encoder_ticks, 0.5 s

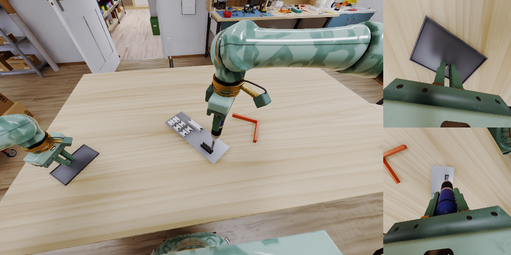R joints 113 36 -95 115 133 -106 56, 444 -123 203, 1 0 -100, -83 55 0, 33. L joints 66 70 -71 94 104 -90 125, 471 441 16, 0 0 -100, -96 27 0, 11. Torso joints 251. Base. Camera 179 -9 519, 62 -8 -78, -12 -99 0
3328,2456,971,3357,3556,839,2681,33,2796,2849,1240,3120,3231,1021,3465,11,251,0,0,2048

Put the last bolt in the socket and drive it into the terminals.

3330,2456,971,3357,3558,838,2682,23,2795,2851,1244,3098,3236,1024,3440,11,251,0,0,2048
